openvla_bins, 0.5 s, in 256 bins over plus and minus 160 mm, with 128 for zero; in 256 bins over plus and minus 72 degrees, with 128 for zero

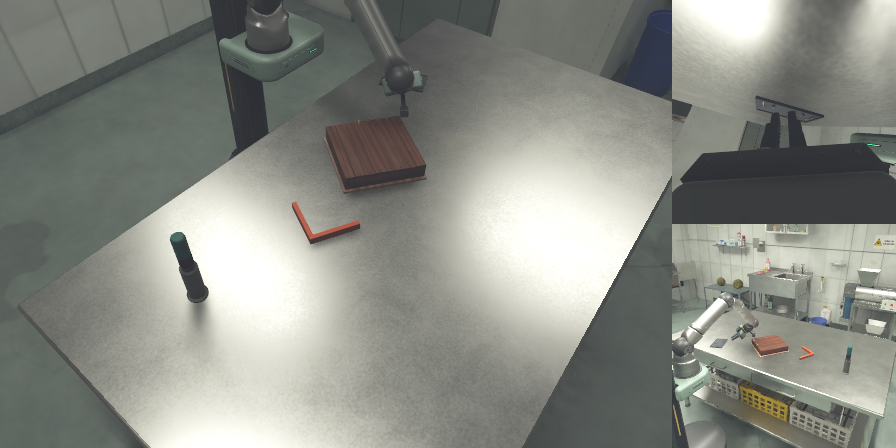R 215 -428 1560, 19 -14 97, -96 17 22, 11. Base. Camera 933, 0 -66 -75

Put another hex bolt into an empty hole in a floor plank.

146 119 150 144 121 158 25 128 128 128
